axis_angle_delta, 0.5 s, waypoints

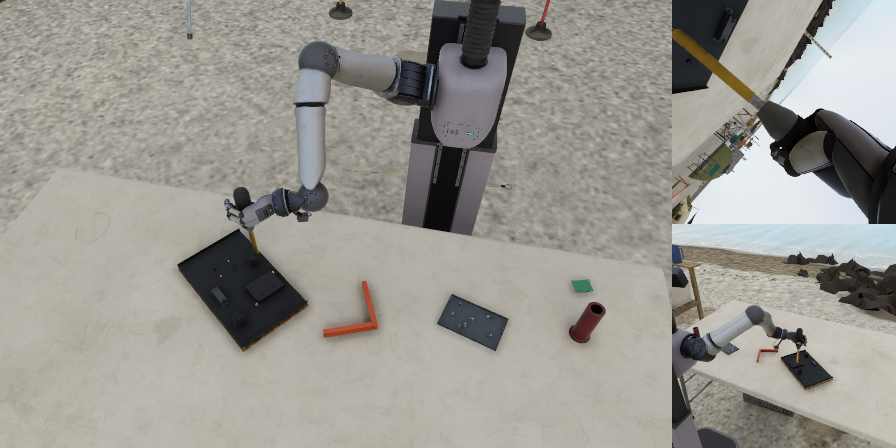R 471 -507 232, -35 -91 -21, 94 -35 -3, 0, tips 13 34 101, 17 39 104, 4 35 101, -11 38 102. Base. Camera 1222 -87 1125, -64 -14 -76, -21 98 -1

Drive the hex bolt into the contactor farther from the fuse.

position: -1.3 0.4 -0.4; rotation: 0.87 -0.41 -0.26 1.9; thumb: 0.0 1.5 -0.5; index: -0.3 -2.6 -1.7; middle: -0.1 -0.3 -0.1; ring: 0.0 0.0 0.0
base: 0.0 0.0 0.0
